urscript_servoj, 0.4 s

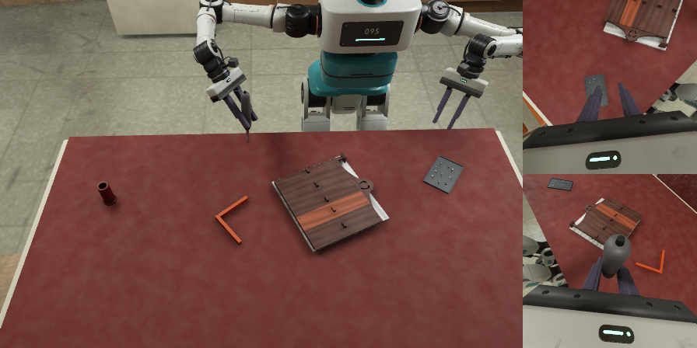R joints 83 105 -76 108 -56 70 130, 392 -420 223, 41 50 -76, 77 -64 0, 31. L joints 69 69 -50 131 -92 87 21, 410 222 209, 33 -26 -91, -62 -79 0, 39. Torso joints 307. Base. Camera 1398 -385 1235, -61 0 -79, 2 100 -2
servoj([1.4524, 1.8378, -1.3180, 1.8896, -0.9739, 1.2197, 2.2611]) # right
rq_move(193) # right
servoj([1.2046, 1.2110, -0.8755, 2.2938, -1.5978, 1.5112, 0.3707]) # left
rq_move(177) # left
set_torso([0.307])
set_base([0.000, 0.000, 0.0000])

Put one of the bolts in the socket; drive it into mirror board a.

servoj([1.4401, 1.7570, -1.2976, 1.8698, -0.9896, 1.2207, 2.2826]) # right
rq_move(254) # right
servoj([1.1825, 1.2995, -0.8534, 2.3316, -1.5729, 1.4837, 0.3762]) # left
set_base([0.000, 0.000, -0.0194])
